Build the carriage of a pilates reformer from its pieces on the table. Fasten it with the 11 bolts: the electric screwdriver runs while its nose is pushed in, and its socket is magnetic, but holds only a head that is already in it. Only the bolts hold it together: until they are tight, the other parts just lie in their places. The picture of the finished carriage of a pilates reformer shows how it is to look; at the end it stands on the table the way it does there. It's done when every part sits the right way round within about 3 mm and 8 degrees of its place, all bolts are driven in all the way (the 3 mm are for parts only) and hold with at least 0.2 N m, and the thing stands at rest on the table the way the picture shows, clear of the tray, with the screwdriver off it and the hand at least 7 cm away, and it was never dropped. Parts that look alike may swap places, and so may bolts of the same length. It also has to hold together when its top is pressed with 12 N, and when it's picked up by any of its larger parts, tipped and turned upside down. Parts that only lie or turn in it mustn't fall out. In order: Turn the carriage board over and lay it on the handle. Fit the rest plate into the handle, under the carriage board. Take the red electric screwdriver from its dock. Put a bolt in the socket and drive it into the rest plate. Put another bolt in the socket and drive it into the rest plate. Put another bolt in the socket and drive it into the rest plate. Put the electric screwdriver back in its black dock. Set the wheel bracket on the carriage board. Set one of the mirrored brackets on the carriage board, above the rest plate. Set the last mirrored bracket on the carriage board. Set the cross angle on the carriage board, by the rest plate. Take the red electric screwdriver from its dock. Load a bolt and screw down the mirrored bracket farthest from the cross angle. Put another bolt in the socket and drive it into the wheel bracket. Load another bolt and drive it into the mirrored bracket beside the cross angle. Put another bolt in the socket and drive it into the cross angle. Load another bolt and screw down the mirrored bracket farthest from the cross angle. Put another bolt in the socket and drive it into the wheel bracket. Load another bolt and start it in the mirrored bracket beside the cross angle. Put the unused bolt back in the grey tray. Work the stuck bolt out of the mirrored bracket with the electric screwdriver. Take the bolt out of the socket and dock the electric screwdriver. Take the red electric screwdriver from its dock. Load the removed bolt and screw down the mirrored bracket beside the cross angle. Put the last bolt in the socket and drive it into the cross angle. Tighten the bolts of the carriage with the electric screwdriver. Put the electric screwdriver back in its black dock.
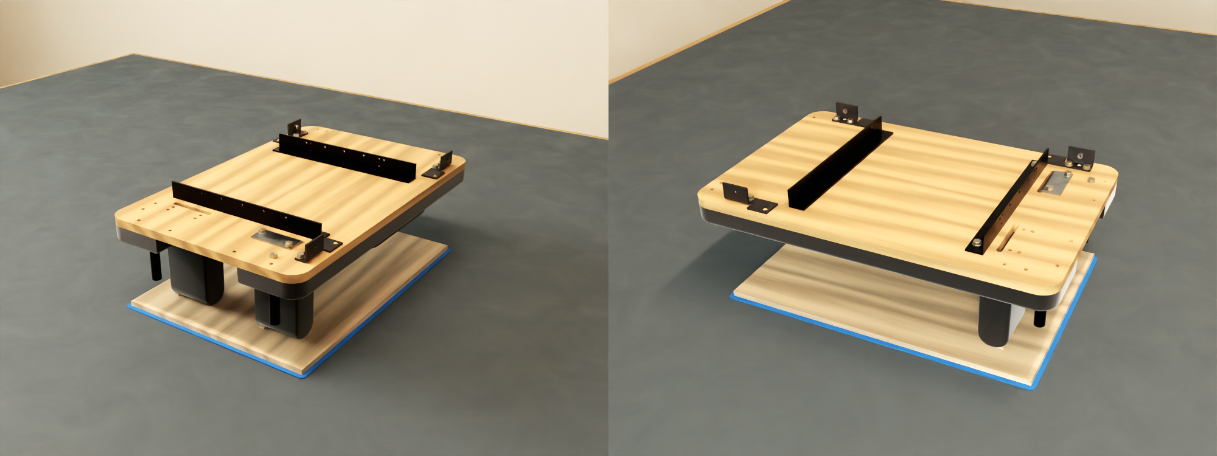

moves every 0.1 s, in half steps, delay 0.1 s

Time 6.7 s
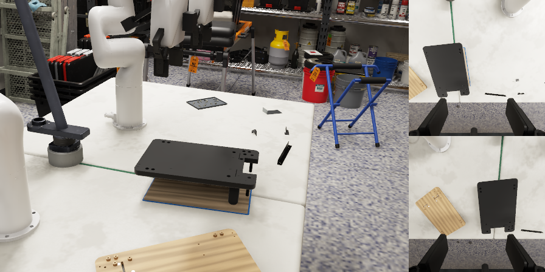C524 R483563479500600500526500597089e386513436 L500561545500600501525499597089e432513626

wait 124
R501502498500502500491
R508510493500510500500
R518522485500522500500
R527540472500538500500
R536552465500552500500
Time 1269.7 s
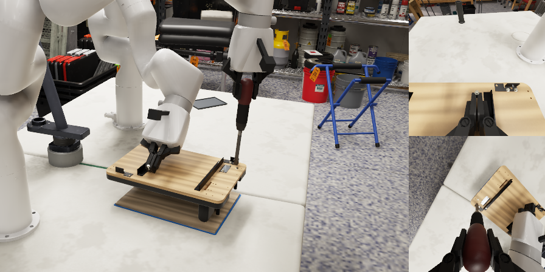C524 R527580497496600496405495468034e433521457 L473624480471564429407500538002e433519578

hold
hold
hold
hold
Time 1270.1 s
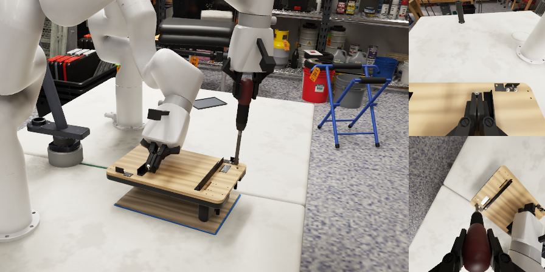C524 R527580497496600496406495468034e433521457 L473624480471564429407500538002e433519578

hold
R504500500
R506502501501500503500 L497502501
R509502500500500504500
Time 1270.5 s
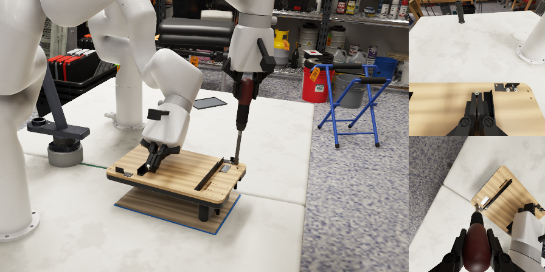C524 R528580498495600496406494468034e434522457 L473624480471564429407500538002e433519578

R511502501500500504500 L497504501
R509504500500500504500 L497506501
R504502500
R504502498
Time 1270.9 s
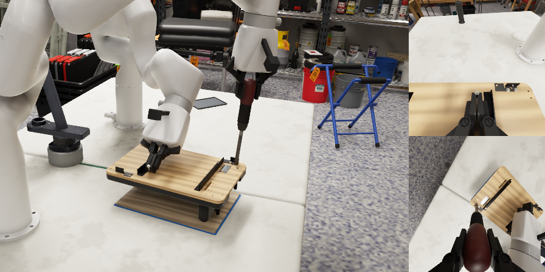C524 R529580498492600495406491468034e437525459 L473624480470563429407500538002e433519578

R504502498503500499500
hold
hold
hold
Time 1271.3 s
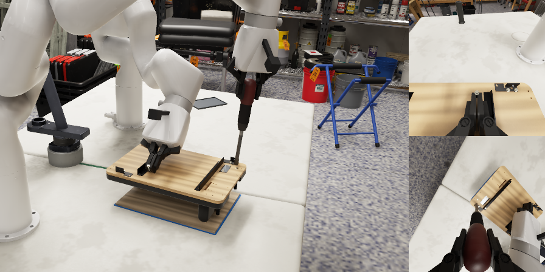C524 R529580498492600495406490467034e438525458 L473624480470563428407500538002e433519578

hold
hold
R506502501500500500500
R511502501500500504500 L496508502
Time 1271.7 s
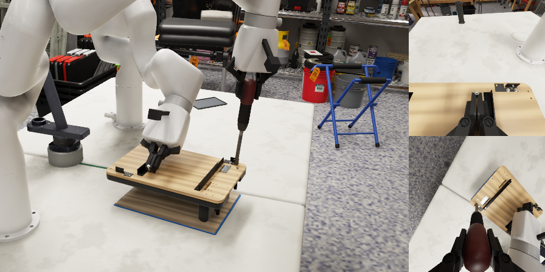C524 R529580498491599495406489467034e438525459 L473624480470563428407500538002e433519578

R512502502500500504500
R513502501500500504500 L496510502
hold
hold
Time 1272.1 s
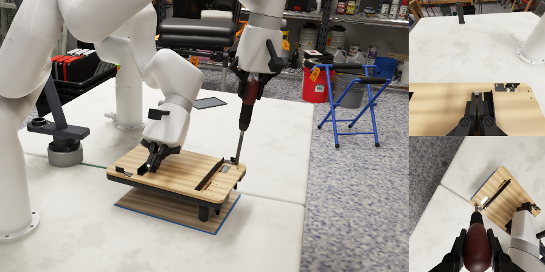C524 R530580499488599494406487467034e442528460 L473624480470563428407500538002e433519578

hold
R505502499
R507504499
R504502500
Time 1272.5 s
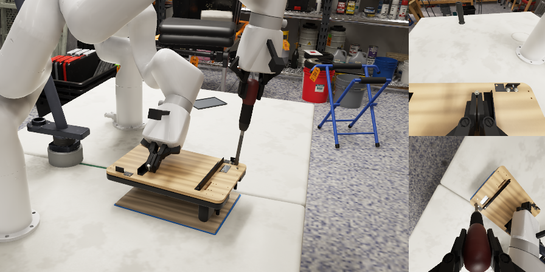C524 R530580499488599494407487467034e442528460 L473624480470563428407500538002e433519578

R505504499
R505500499
R507500499
R509504500498502503500 L496512502
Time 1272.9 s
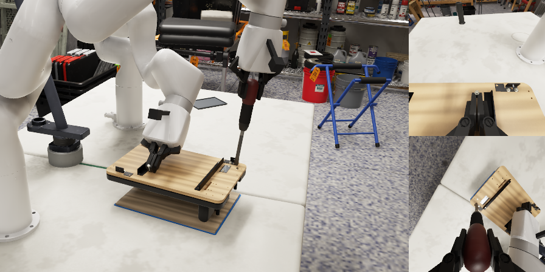C524 R530580499488599494407487467034e442528460 L473624480470563428407500538002e433519578

R511504501 L496514502
R512502502499500506500
R513504501 L496516502
hold
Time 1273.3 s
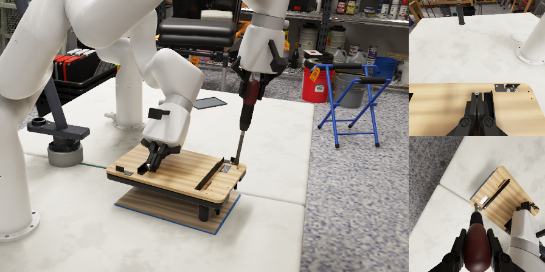C524 R531580499486599493407484467034e445531462 L474623479470563428407500538002e433519578

hold
hold
hold
hold
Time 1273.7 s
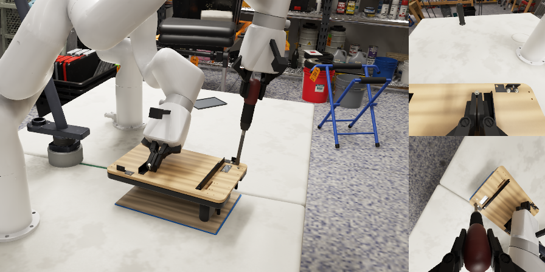C524 R532580499486599493407485467034e445531461 L474623479470562428407500538002e433519578

hold
hold
R499496502500500500500 L498502499500500500500
L500500500
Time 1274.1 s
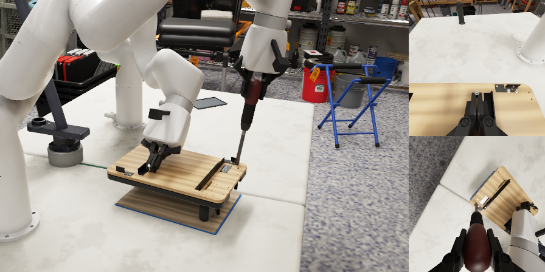C524 R532580499486599494407485467033e445531461 L474624480470563428407499538002e433519578

R500498500
hold
hold
hold
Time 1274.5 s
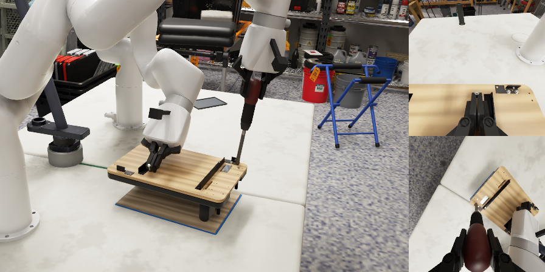C524 R532579499486599494407485467034e445531461 L474623480470562428407500538002e433519578

R503500502 L500504500
R505500503499500506500
R507500504499500506500 L500506500
R507502504499500506500
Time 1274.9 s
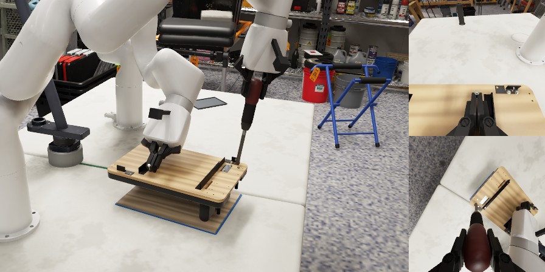C524 R533579499485599493407484467034e447533463 L474623479470562428407499538002e433519578

R505502503
R503502502
hold
hold
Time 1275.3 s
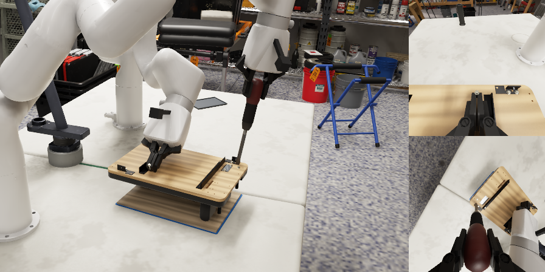C524 R533579500484598493407482467034e449535464 L474623479470562428407500538002e433519578

hold
hold
hold
hold
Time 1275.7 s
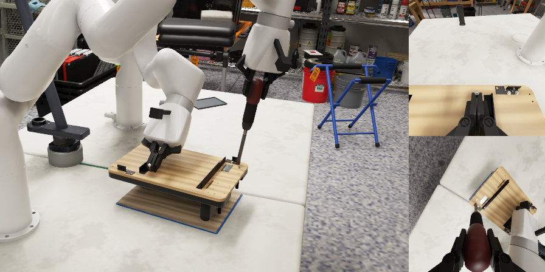C524 R533579500484598493407482468034e449535464 L474623479470562428407500538002e433519578

hold
hold
hold
hold
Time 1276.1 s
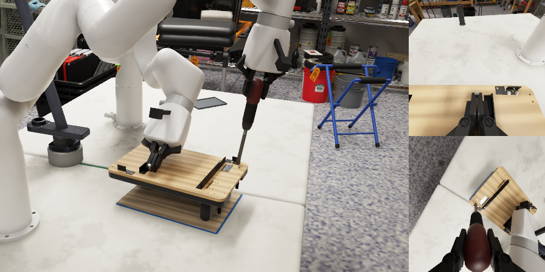C524 R533579500484598493407483467034e449535464 L474623479470562428407500538002e433519578

hold
hold
hold
hold
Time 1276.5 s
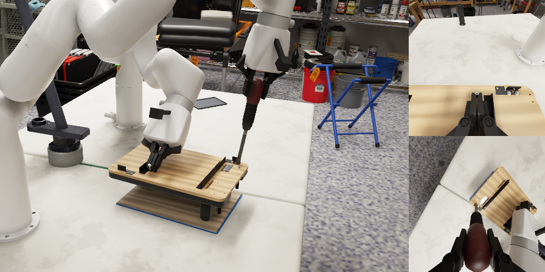C524 R533579500484598493407483467034e449535464 L474623479470562428407500538002e433519578

hold
hold
hold
hold
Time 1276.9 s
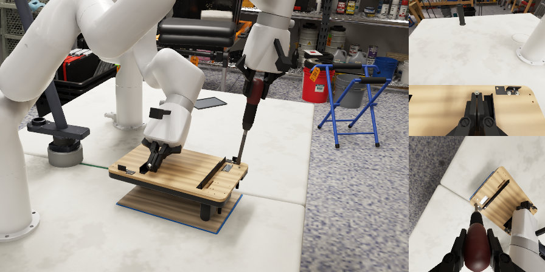C524 R533579500484599493407483467034e448535463 L474623479470562428407500538002e433519578

hold
hold
hold
hold
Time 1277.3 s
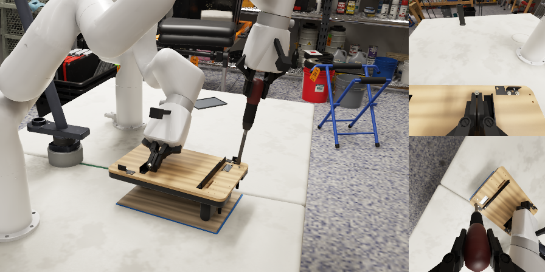C524 R533579500484599493407483468033e448535463 L474623479470562428407500538002e433519578

hold
hold
R499506502
R499504502
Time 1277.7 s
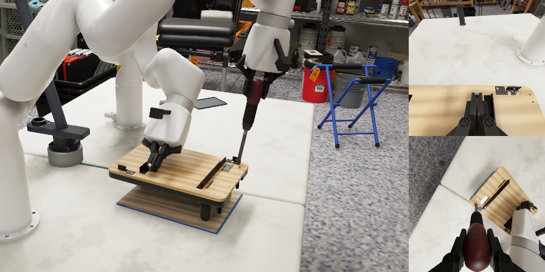C524 R533579500485599493407483468034e448535463 L474623479470562427407500538002e433519578

R500504500
R500506500
hold
hold
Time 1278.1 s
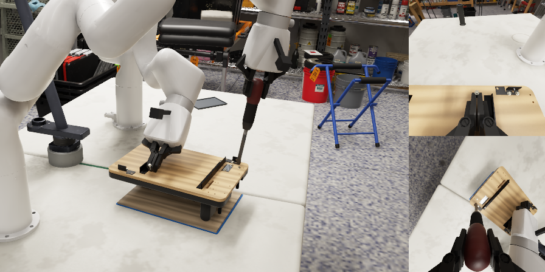C524 R533579500484599493407483468034e448535463 L474623479470562427407500538002e433519578

hold
hold
hold
R500504500
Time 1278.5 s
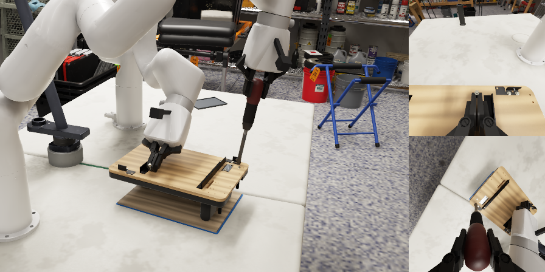C524 R534579500484599493407483467034e449535464 L474623479470562427407500538002e433519578

hold
hold
R499508502
R499506502
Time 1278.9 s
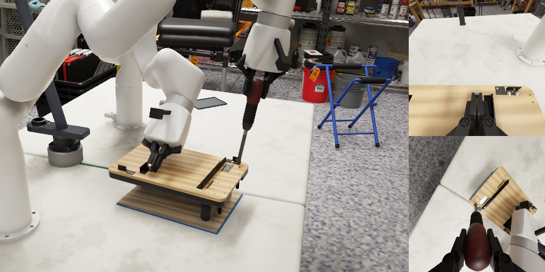C524 R533579500484598493407482468034e449535464 L474623479470562427407500538002e433519578

hold
R500508500
R501506503
hold
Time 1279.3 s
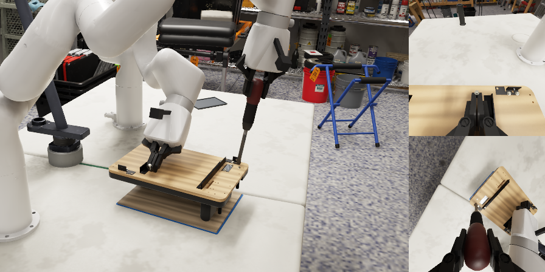C524 R534579500484599493407483468034e448535463 L474623479470562427407500538002e433519578

R499506502
hold
hold
R497506501500500500500 L496506502
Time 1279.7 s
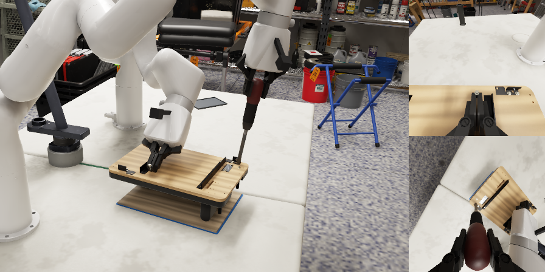C524 R533579500484599493407483468034e449535464 L474623479470562427407500538002e433519578

R494504499501500498500 L496502502
R490502497502500497500 L495500501
R488506498503500495500
R488504498503500495500 L495498501
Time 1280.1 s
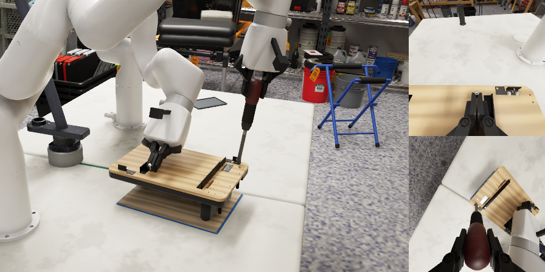C524 R532579499488599495406487468034e444530461 L474623479471562428407500537002e433519578

R489504496503500495500
R493504496502500497500
L503498499
R497506501
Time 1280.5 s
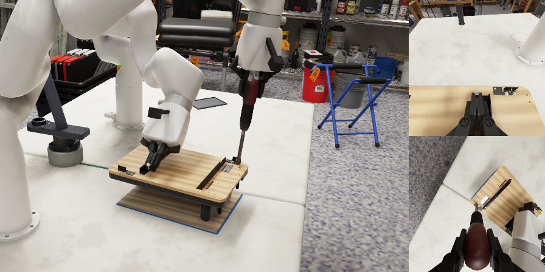C524 R531579498491600496406490467034e440526459 L473623480470563428407499538002e433519579

hold
hold
R498504499
R498506499
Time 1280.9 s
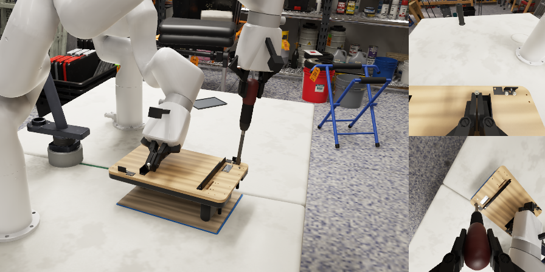C524 R530579498491600496406490467034e439526459 L473623480470563428407499538002e433519579

R500504500
hold
hold
hold
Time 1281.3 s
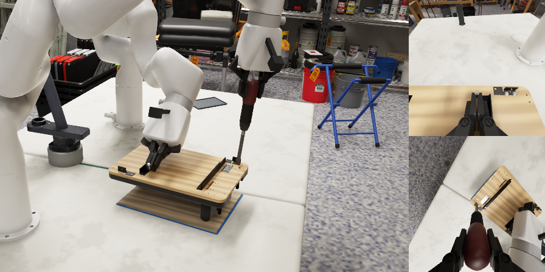C524 R531579498491600496406490467033e440526459 L473623480470563428407499538002e433519579

hold
hold
hold
hold
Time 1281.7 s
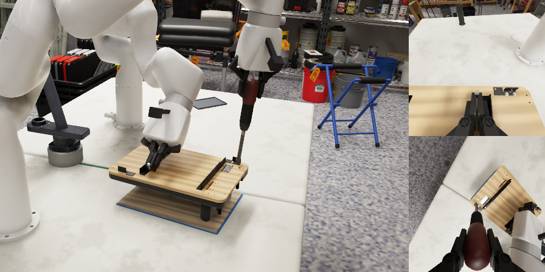C524 R531579498491600496406490467033e440526459 L473623480470563428407499538002e433519579

hold
hold
hold
R497504501
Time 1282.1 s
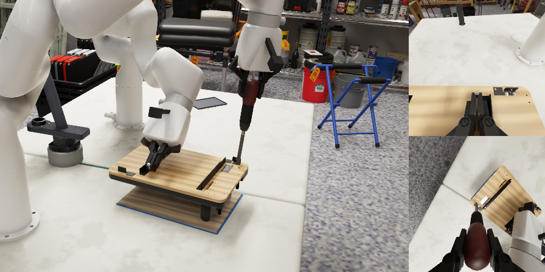C524 R530579498491600496406490467034e440526459 L473623480470563428407499538002e433519579

R496504500502500497500
R492502498
R493502496503500495500
R493504496503500495500
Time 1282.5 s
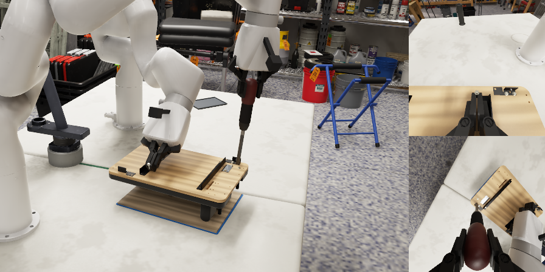C524 R529579498494600497406493467034e436524458 L473623480470563428407499538002e433519579

R495502497503500495500
R495504497503500495500
R496500500
hold
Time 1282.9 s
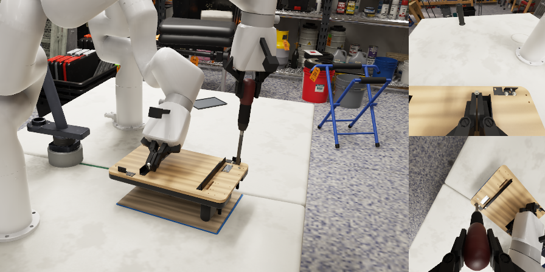C524 R528579497496600499406496467034e433522457 L473623480470563428407499538002e433519579

hold
hold
hold
hold
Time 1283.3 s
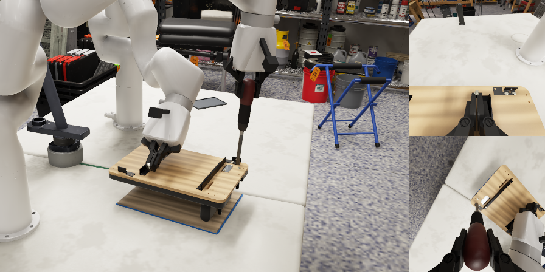C524 R528579497496600499406496467034e433522457 L473623480470563428407499538002e433519579

hold
hold
hold
hold
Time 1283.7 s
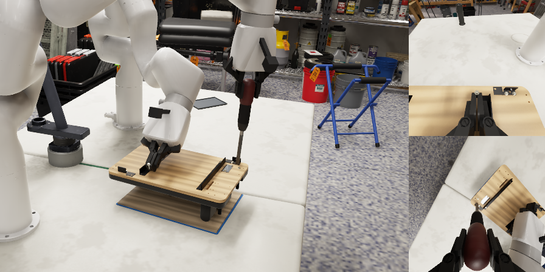C524 R528579497496600499406496467034e433522457 L473623480470563428407499538002e433519579

R497504501
R496504500500500496500
R494502499501500494500
R492502498502498492500
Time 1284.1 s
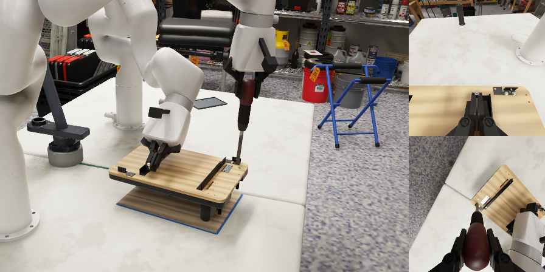C524 R528579497497600500405497468034e432521456 L473623480470563428407499538002e433519579

R491502500
R491500500502500492500
hold
hold
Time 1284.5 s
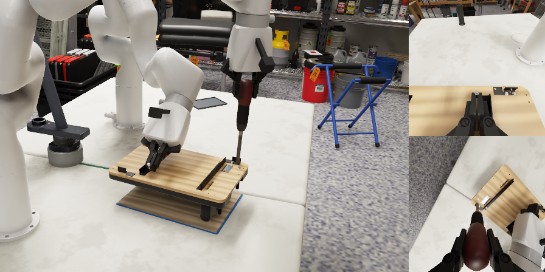C524 R527579496499600501405500467034e429519456 L473623480470562428407499538002e433519579

R496504502
hold
hold
hold
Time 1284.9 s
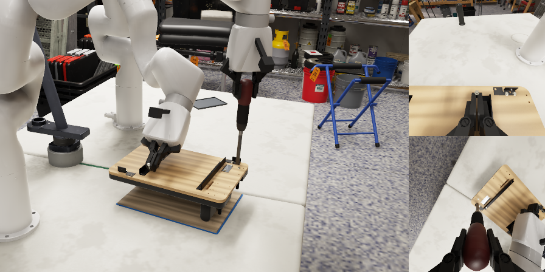C524 R527579496500600501405500467034e428519456 L473623480470563428407499538002e433519579

hold
hold
hold
R496502502
